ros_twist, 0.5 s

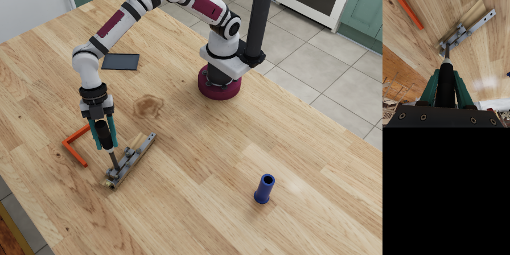R 531 53 184, 21 34 -92, -84 54 0, 33. Camera 710 585 940, -41 -43 -80, -72 69 0

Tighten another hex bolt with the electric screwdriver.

twist: {linear: {x: 0.000, y: 0.000, z: -0.006}, angular: {x: 0.00, y: 0.00, z: 0.00}}
gripper: {position: 0.020}
